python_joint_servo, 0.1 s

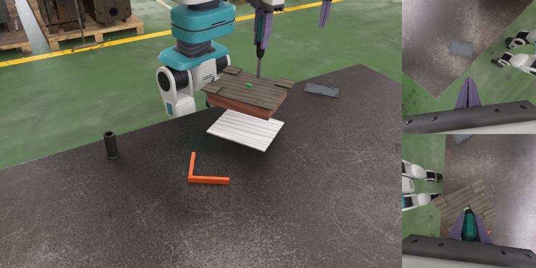R joints 111 29 -95 82 -73 98 -24, 508 -152 352, 0 0 -100, 97 -23 0, 27. L joints 69 73 -55 110 -91 106 -15, 400 390 261, -1 1 -100, -76 -65 0, 2. Torso joints 401. Base. Camera 1230 -1032 802, -61 52 -59, 65 76 0
right.servo_j([1.937, 0.512, -1.661, 1.424, -1.271, 1.706, -0.422])
right.gripper.move(0.027)
left.servo_j([1.205, 1.279, -0.961, 1.912, -1.588, 1.856, -0.267])
left.gripper.move(0.002)
torso.move(0.401)
base.move(0.000, 0.000, 0.000)

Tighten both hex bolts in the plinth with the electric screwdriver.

right.servo_j([1.964, 0.572, -1.683, 1.507, -1.242, 1.692, 0.033])
right.gripper.move(0.017)
left.servo_j([1.205, 1.280, -0.961, 1.913, -1.588, 1.855, -0.266])
left.gripper.move(0.000)
